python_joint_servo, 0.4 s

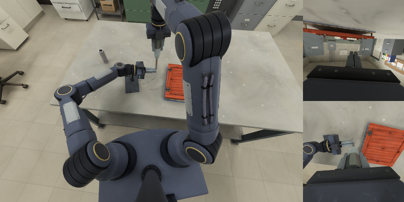R joints -38 44 -41 62 7 84 5, 558 -125 266, 1 0 -100, -1 -100 0, 34. L joints 25 89 62 74 -7 40 84, 559 -114 93, -2 -98 -19, 100 -2 0, 2. Torso joints 453. Base. Camera 37 -10 687, 45 -7 -89, -16 -99 0
right.servo_j([-0.661, 0.764, -0.713, 1.084, 0.122, 1.462, 0.093])
right.gripper.move(0.034)
left.servo_j([0.445, 1.552, 1.074, 1.283, -0.119, 0.697, 1.468])
left.gripper.move(0.002)
torso.move(0.453)
base.move(0.000, 0.000, 0.000)

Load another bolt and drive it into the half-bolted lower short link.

right.servo_j([-0.660, 0.767, -0.711, 1.096, 0.123, 1.447, 0.092])
right.gripper.move(0.001)
left.servo_j([0.485, 1.656, 1.155, 1.257, -0.134, 0.735, 1.412])
left.gripper.move(0.000)
torso.move(0.454)
